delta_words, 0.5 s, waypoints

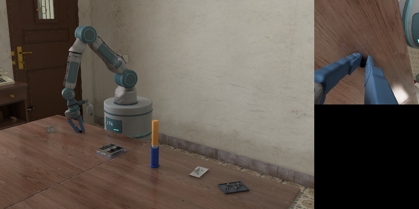R -463 732 2011, 29 96 2, 96 -29 6, 15. Base. Camera 1505, 0 27 96, 100 -1 0

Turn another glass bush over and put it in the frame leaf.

R right 1 up 14 away 1 tipaway 10 ccw 9 tipleft 1 close 15 B500500500
